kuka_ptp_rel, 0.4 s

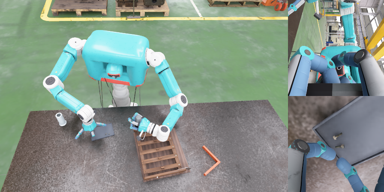R joints 77 24 -71 77 77 -87 26, 500 -53 25, 1 0 -100, 76 65 0, 7, tips 0 -10 111, 96 0 109, 0 10 111, -96 0 109. L joints 38 44 -21 81 -39 85 -33, 457 184 192, -25 -97 2, 70 -17 69, 0, tips 0 0 114, 6 0 77, 0 -11 77, -8 0 77. Torso joints 363. Base. Camera 1047 340 1105, -65 -8 -76, -18 98 4

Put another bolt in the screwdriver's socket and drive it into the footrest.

L: PTP_REL {A1 -0.08, A2 -0.25, A3 -0.17, A4 -0.32, A5 -0.20, A6 0.08, A7 -0.38}
L: GRIP(0.2)
L: SET_thumb({thumb_x 0.0, thumb_y -0.8, thumb_z -0.3})
L: SET_index({index_x 0.5, index_y 0.0, index_z 1.5})
